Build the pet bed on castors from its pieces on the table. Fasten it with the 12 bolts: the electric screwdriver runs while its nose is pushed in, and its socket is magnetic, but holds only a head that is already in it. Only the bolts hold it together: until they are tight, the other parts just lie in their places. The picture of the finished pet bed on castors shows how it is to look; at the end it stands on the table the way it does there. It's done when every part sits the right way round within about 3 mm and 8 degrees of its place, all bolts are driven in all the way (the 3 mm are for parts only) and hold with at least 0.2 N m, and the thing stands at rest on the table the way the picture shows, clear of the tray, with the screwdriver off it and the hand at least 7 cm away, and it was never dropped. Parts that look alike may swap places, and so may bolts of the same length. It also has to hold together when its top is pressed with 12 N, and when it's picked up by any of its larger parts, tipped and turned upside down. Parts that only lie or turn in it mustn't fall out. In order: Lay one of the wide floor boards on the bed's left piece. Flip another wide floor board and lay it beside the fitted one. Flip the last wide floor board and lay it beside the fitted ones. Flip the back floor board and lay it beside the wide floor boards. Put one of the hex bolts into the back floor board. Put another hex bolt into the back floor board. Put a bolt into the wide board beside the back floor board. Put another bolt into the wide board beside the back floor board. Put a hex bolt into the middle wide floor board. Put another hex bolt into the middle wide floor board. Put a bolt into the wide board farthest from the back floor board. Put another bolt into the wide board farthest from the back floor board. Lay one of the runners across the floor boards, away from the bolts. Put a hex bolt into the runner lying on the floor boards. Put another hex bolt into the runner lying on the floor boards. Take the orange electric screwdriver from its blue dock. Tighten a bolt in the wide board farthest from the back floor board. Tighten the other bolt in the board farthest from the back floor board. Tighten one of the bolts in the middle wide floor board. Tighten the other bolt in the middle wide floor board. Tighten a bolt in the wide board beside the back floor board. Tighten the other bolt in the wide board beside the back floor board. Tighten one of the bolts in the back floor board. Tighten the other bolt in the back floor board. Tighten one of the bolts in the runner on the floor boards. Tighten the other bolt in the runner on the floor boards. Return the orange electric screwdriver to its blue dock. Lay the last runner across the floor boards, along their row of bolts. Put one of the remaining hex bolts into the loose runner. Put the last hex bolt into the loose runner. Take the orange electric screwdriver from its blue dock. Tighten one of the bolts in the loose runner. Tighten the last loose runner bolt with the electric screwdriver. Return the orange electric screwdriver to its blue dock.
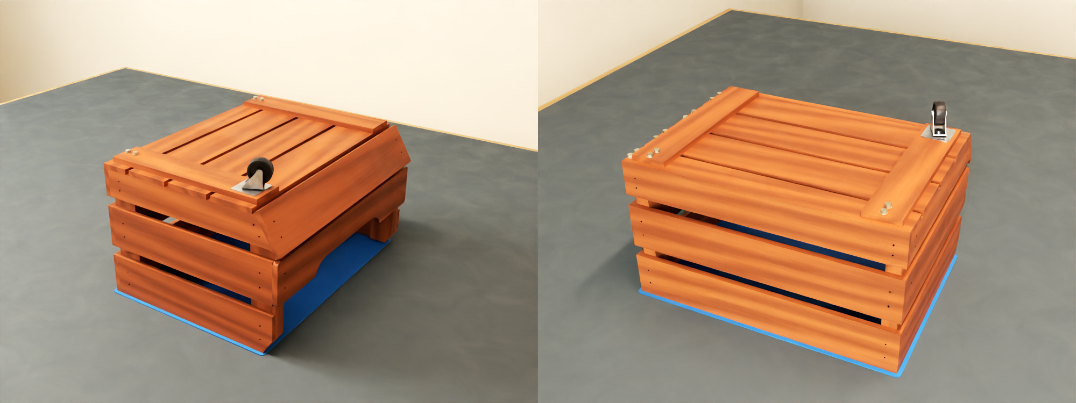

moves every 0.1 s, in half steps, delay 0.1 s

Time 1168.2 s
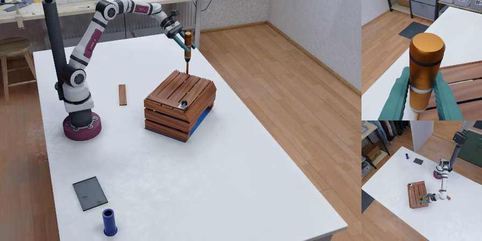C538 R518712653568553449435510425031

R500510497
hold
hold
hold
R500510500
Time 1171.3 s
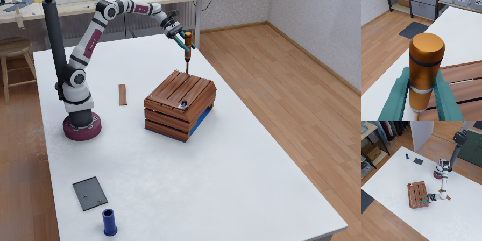C538 R518712653568553449435510425031

hold
hold
hold
hold
hold
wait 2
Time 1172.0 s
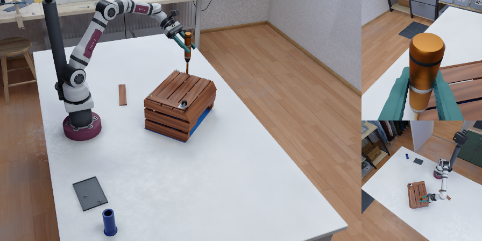C538 R518712653568553449435510425031

hold
hold
hold
hold
hold
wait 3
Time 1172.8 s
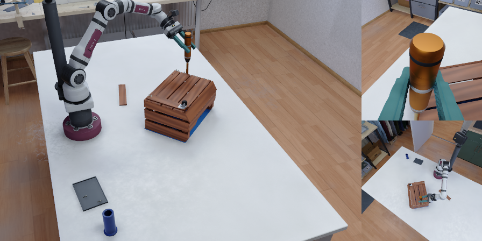C538 R518712653568553449435510425031

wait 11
R501508498
R501498498
R500486500
R498476503497502500500
R495470509494500501500
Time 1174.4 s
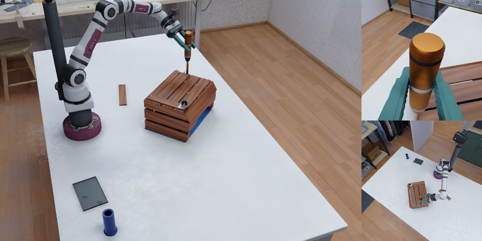C538 R518711653567553449435510425031

R491474518490500500500
R489482527487500500500
R488492528486500502500
R491498521489500501500
R494500513493500499500
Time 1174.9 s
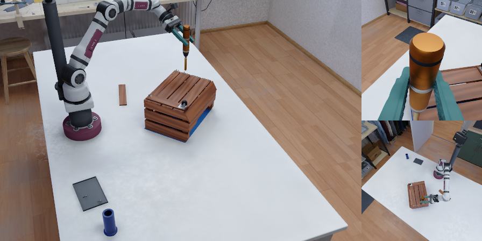C538 R516706658567549444435503424031

hold
hold
hold
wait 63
R498502499
R497504500
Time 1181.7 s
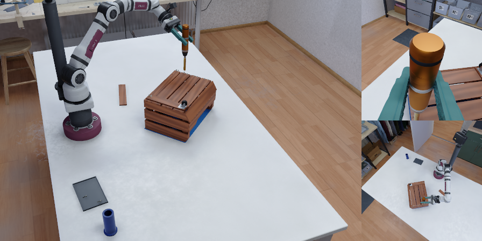C538 R515706659567547442435500424031

R499506502
R499506502
hold
hold
hold
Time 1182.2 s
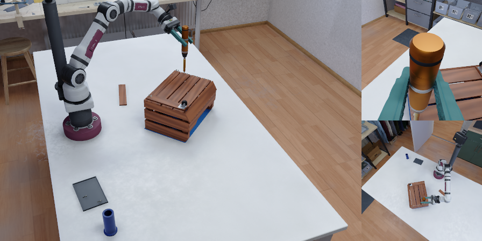C538 R515708659567547442435500424031

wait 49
R500502500
R500506500
R500508500
R500508500
R500510500
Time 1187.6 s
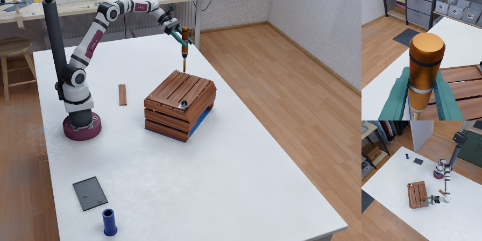C538 R515709659567547443435500424031

R500512500
hold
hold
R498506499
R498508499
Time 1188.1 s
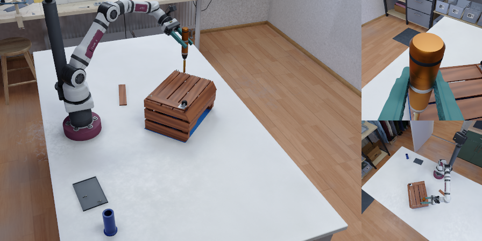C538 R515710659567547443435500424031

hold
R500508500
hold
hold
R500508500
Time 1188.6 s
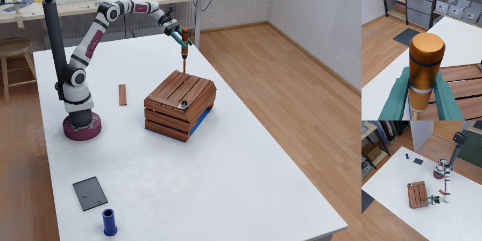C538 R515710660567547443435500424031

hold
R498508499
R500508497
hold
R500508500
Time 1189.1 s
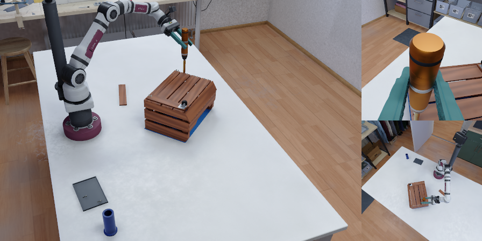C538 R515711659567547443435501424031

R500508500
hold
R501508498
hold
R498508499
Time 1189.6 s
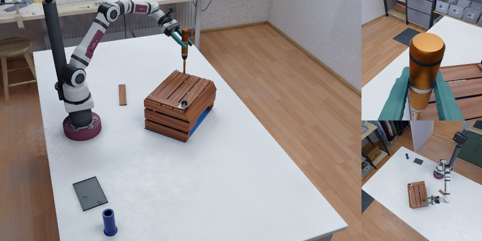C538 R515711659567547443435500424031

R498508499
hold
R501510498
hold
R500508500
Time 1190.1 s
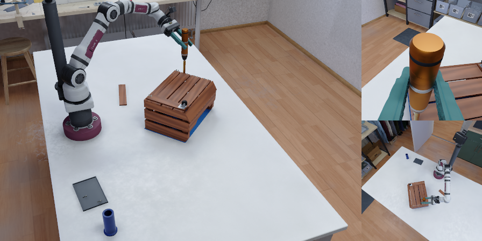C538 R515711659567547443435501424031

hold
hold
hold
R500510497
hold
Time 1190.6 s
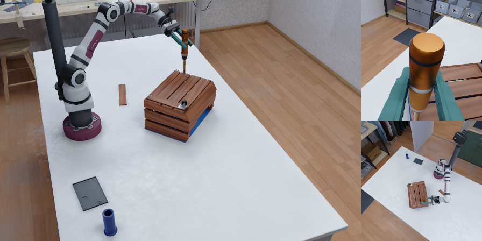C538 R515711660567547443435500424031

R500508500
R500508500
hold
hold
hold
